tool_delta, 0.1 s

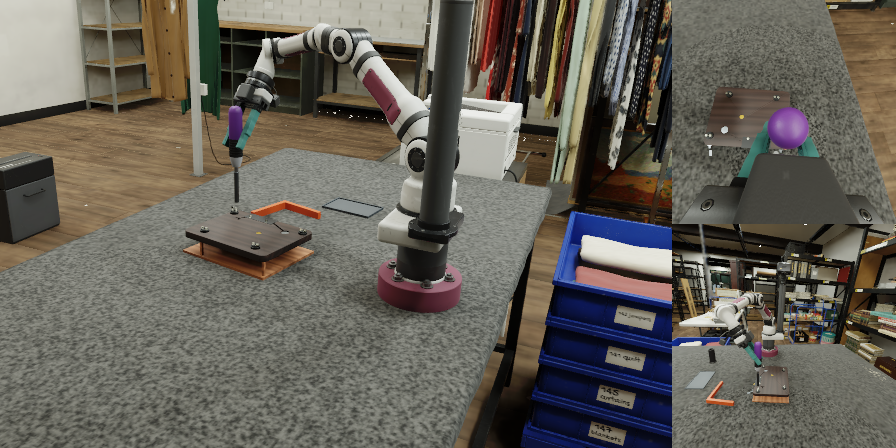R -223 355 1441, -32 82 -47, -82 0 57, 32. Camera 587, 2 36 93, 100 -4 0

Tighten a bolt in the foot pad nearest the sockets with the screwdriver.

R501500499500500500468
